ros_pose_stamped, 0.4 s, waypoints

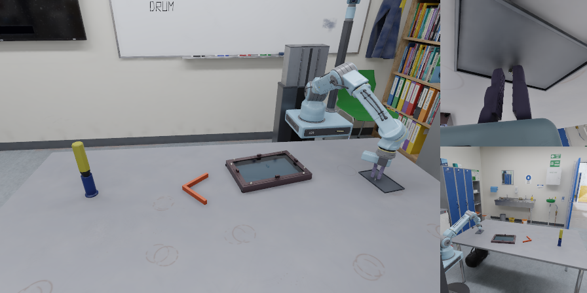R 717 -4 782, 12 -12 -99, 69 72 0, 12. Base. Camera 1537 -765 1414, -87 11 -48, 12 99 0
pose: {position: {x: 0.7165, y: -0.0045, z: 0.7822}, orientation: {x: 0.370, y: 0.925, z: -0.032, w: 0.077}}
gripper: {position: 0.0120}
base: {forward: 0.0000, left: 0.0000, turn_left: 0.000}

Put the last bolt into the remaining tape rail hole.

pose: {position: {x: 0.7162, y: -0.0044, z: 0.7754}, orientation: {x: 0.369, y: 0.926, z: -0.031, w: 0.077}}
